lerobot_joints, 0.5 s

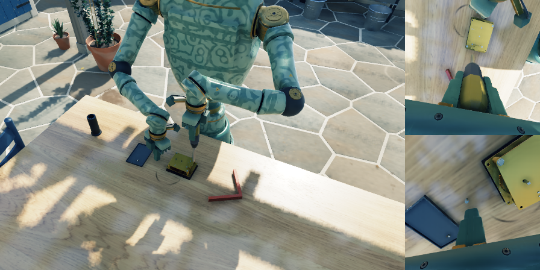R joints 47 15 -77 84 69 -100 118, 419 -56 36, 11 -4 -99, 35 94 0, 0. L joints 71 32 -73 110 116 -124 27, 414 113 250, 0 -2 -100, -100 0 0, 31. Torso joints 399. Base. Camera 1056 404 983, -64 -26 -72, -41 91 3
{"right_j1.pos": 46.9, "right_j2.pos": 15.5, "right_j3.pos": -77.3, "right_j4.pos": 84.2, "right_j5.pos": 68.6, "right_j6.pos": -99.9, "right_j7.pos": 117.8, "right_grip.pos": 0, "left_j1.pos": 70.9, "left_j2.pos": 31.8, "left_j3.pos": -73.3, "left_j4.pos": 110.3, "left_j5.pos": 115.8, "left_j6.pos": -123.5, "left_j7.pos": 27.0, "left_grip.pos": 28, "t1.pos": 399.3, "forward.pos": 0.0, "left.pos": 0.0, "turn_left.pos": 0.0}

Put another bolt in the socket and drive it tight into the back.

{"right_j1.pos": 46.3, "right_j2.pos": 15.0, "right_j3.pos": -77.5, "right_j4.pos": 82.4, "right_j5.pos": 67.2, "right_j6.pos": -98.0, "right_j7.pos": 116.5, "right_grip.pos": 0, "left_j1.pos": 71.1, "left_j2.pos": 31.8, "left_j3.pos": -73.3, "left_j4.pos": 110.4, "left_j5.pos": 115.9, "left_j6.pos": -123.6, "left_j7.pos": 27.1, "left_grip.pos": 0, "t1.pos": 399.3, "forward.pos": 0.0, "left.pos": 0.2, "turn_left.pos": 0.0}
